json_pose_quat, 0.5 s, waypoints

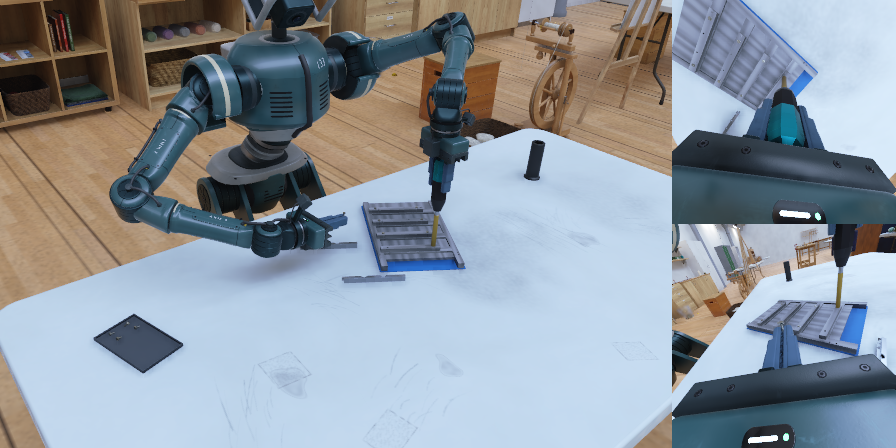R 386 -75 854, -4 99 -12, 100 4 1, 2. L 518 102 952, 1 1 -100, 99 -12 0, 33. Base. Camera 1356 -873 1575, -67 54 -50, 62 79 3
{"right": {"position": [0.386, -0.075, 0.854], "rotation": [0.476, -0.515, -0.543, -0.463], "gripper": 0.002}, "left": {"position": [0.518, 0.102, 0.952], "rotation": [0.001, -0.750, -0.662, -0.004], "gripper": 0.033}, "base": [0.000, 0.000, 0.000]}

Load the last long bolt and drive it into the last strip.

{"right": {"gripper": 0.000}, "left": {"position": [0.518, 0.102, 0.956], "rotation": [0.002, -0.750, -0.661, -0.003], "gripper": 0.000}}
